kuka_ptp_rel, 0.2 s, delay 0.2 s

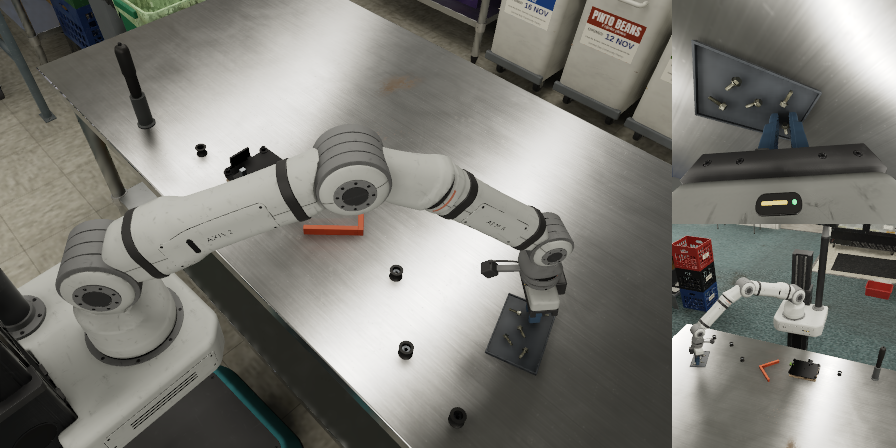R joints 40 62 64 -2 44 9, 618 -469 18, 12 -12 -99, 73 68 0, 14. Torso joints 460. Base. Camera -43 -594 923, 47 46 -75, 70 -72 -1

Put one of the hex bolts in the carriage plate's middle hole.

PTP_REL {A1 0.01, A2 0.12, A3 -0.19, A4 0.01, A5 0.08, A6 -0.01}
GRIP(1.7)
